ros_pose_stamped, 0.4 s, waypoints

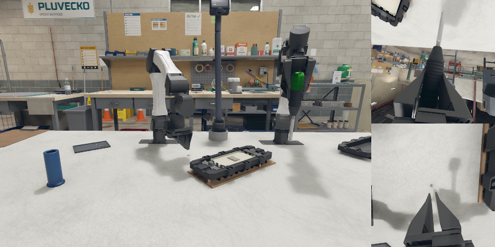R 250 -158 42, 0 0 -100, 84 54 0, 12. L 373 186 252, 77 -27 -58, 33 94 0, 35. Camera 1019 -143 312, -97 -3 -22, -3 100 0
right_pose: {position: {x: 0.2496, y: -0.1580, z: 0.0423}, orientation: {x: 0.478, y: 0.878, z: -0.001, w: 0.000}}
right_gripper: {position: 0.0117}
left_pose: {position: {x: 0.3729, y: 0.1865, z: 0.2523}, orientation: {x: 0.150, y: 0.876, z: -0.075, w: 0.451}}
left_gripper: {position: 0.0352}

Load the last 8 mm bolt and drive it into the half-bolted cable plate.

right_pose: {position: {x: 0.2492, y: -0.1586, z: 0.0382}, orientation: {x: 0.461, y: 0.888, z: -0.002, w: -0.001}}
left_pose: {position: {x: 0.3733, y: 0.1857, z: 0.2532}, orientation: {x: 0.154, y: 0.875, z: -0.077, w: 0.452}}
left_gripper: {position: 0.0254}
